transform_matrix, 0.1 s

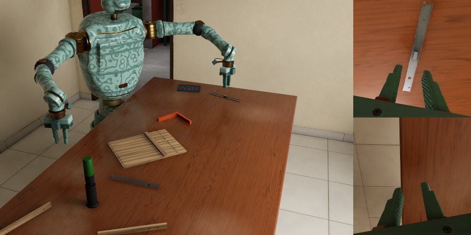R 557 -562 94, 1 0 -100, 69 72 0, 30. L 525 504 89, 1 0 -100, -26 97 0, 33. Base. Camera 1994 -1067 937, -70 56 -45, 62 78 1
right matrix: -0.721 0.693 0.008 0.557 0.693 0.721 -0.003 -0.562 -0.008 0.003 -1.000 0.094; gripper: 0.030
left matrix: -0.965 -0.260 0.006 0.525 -0.260 0.966 0.001 0.504 -0.006 0.000 -1.000 0.089; gripper: 0.033
base: 0.000 0.000 0.000

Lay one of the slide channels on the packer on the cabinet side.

right matrix: -0.720 0.693 0.008 0.557 0.693 0.721 -0.003 -0.562 -0.008 0.004 -1.000 0.094
left matrix: -0.965 -0.260 0.006 0.524 -0.260 0.965 0.001 0.505 -0.006 0.000 -1.000 0.083
base: 0.000 0.000 -0.001
